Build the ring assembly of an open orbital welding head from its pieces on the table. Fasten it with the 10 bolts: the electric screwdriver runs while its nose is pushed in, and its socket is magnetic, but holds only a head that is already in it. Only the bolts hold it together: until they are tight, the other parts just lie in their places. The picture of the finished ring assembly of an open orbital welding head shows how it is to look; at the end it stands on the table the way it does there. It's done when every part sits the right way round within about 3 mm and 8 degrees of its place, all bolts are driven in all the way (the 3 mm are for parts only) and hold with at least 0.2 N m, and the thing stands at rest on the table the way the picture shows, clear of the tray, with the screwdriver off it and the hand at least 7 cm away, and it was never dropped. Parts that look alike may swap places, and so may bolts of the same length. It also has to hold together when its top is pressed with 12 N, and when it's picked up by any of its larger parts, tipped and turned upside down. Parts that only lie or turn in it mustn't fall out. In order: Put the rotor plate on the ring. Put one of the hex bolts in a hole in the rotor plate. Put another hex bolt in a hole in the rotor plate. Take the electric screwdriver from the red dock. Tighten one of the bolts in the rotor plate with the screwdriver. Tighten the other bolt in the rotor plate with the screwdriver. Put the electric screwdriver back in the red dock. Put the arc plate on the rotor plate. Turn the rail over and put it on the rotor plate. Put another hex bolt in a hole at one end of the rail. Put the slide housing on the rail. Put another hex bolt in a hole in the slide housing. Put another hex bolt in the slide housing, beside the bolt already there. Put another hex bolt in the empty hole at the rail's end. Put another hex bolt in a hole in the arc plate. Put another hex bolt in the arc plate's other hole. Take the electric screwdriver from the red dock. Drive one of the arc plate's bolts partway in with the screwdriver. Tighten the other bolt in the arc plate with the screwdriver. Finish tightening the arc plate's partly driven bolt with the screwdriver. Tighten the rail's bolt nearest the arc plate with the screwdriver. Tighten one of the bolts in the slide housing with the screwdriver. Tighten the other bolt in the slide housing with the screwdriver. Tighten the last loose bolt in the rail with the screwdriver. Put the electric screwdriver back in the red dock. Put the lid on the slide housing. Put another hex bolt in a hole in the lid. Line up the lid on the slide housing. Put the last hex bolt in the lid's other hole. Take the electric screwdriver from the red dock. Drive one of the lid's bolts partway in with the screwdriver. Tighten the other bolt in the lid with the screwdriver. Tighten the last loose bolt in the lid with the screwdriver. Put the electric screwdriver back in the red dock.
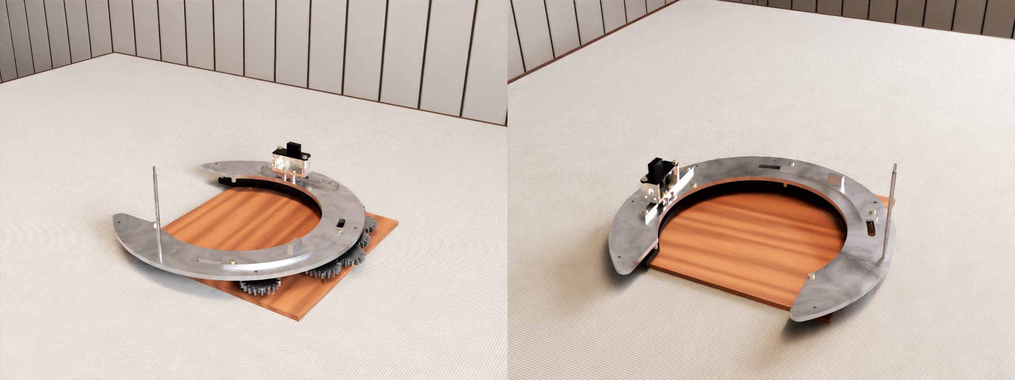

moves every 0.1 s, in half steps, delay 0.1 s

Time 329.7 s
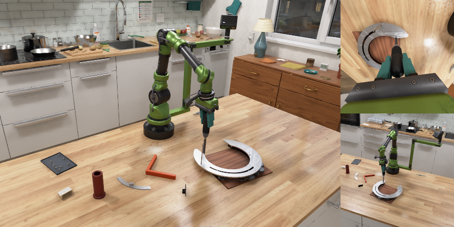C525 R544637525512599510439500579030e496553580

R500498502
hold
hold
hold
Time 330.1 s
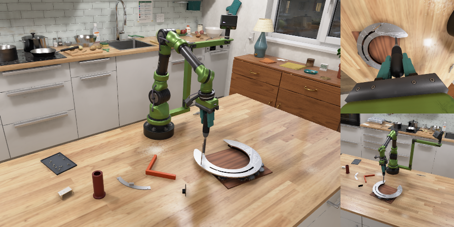C525 R544637525512599510439499579030e496553580

hold
hold
hold
hold
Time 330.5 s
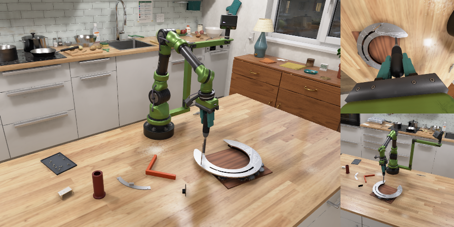C525 R544637525512599510439499579030e496554580

hold
hold
hold
hold
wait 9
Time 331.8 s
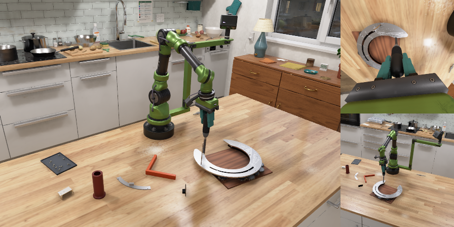C525 R544637525512599510439499579030e496554580

hold
hold
hold
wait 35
R500502496
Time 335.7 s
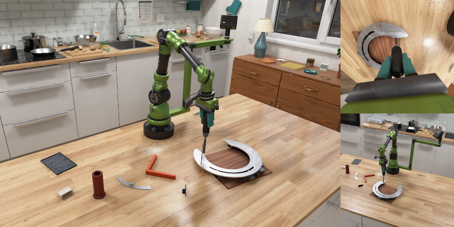C525 R544637525512599510439499579030e496554580

R499506492
R498506498
R501504508
R501504510
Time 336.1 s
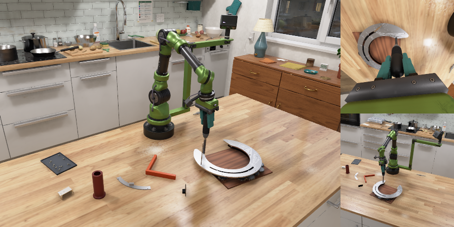C525 R544638524512599510439500579030e497554580

R498504506
R496504502
R498504500
R500506498502500500500
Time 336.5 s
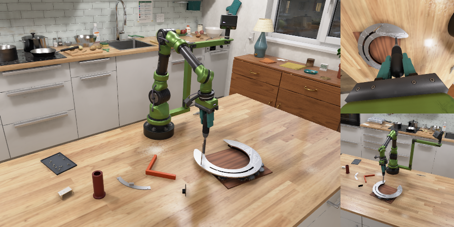C525 R543638525513599509439501579030e496553580

R502506498
R504504498
R506504502
R506504504
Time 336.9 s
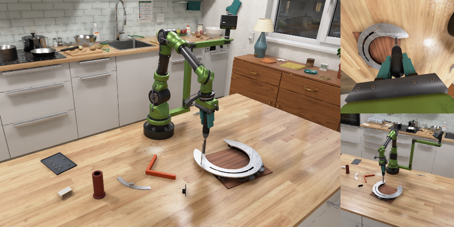C525 R544638524512599510439499579030e497554579

R504504506
R502504506
R500504506
R498504504
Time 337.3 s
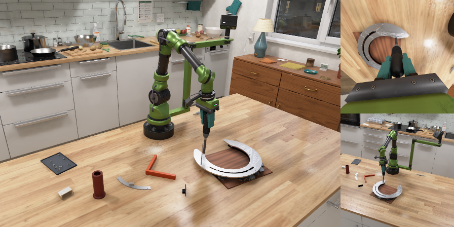C525 R544638525511599509439500579030e496554580

R500506500
hold
R500504500
hold
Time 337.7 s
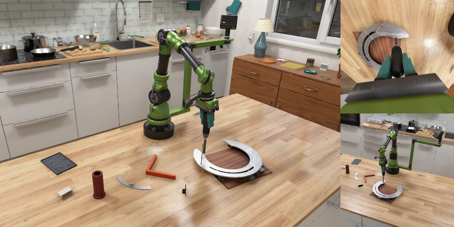C525 R544638525512599509439500579030e496554580

hold
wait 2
R500506502
R500508502
R500510502
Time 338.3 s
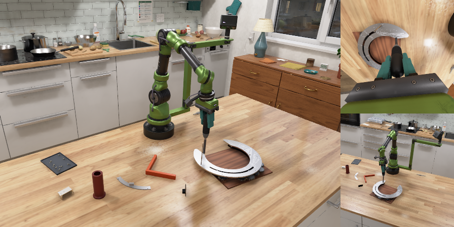C525 R544638524512599509439500579030e496554580

R500510502
R500510502
hold
R500510502
R500512502
hold
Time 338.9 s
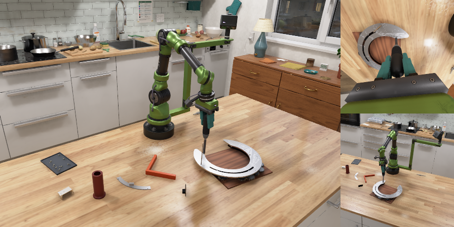C525 R544639524512599509439500579030e497554580

hold
hold
hold
hold
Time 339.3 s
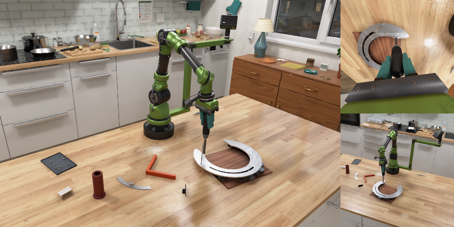C525 R544639524512599509439500579030e497554580

R500512504
hold
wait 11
R500514502
hold
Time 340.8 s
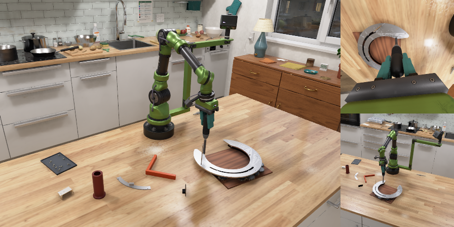C525 R544639524512599509439501579030e496554580

R500512504
hold
hold
hold
hold
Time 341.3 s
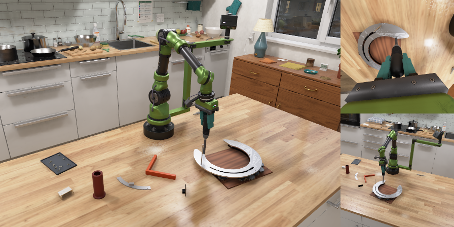C525 R544639524512599509439501579030e497554580

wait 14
R500508504
R500502504
R502500506
R502500504
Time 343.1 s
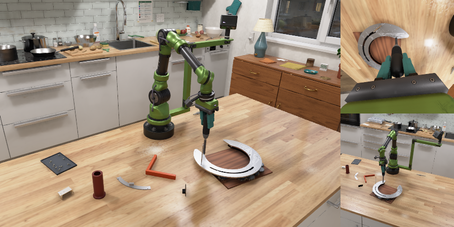C525 R544638524512599509439501579030e496554580

R500498504
R500498504
R500496504
R500494502
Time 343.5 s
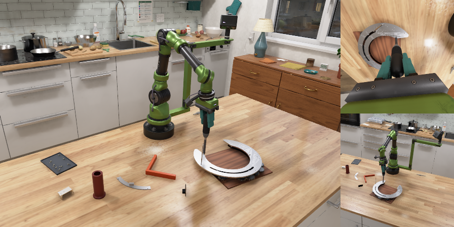C525 R544638525512599509439501579030e496553580

R500492500
R500492498
R500494498
R500496500
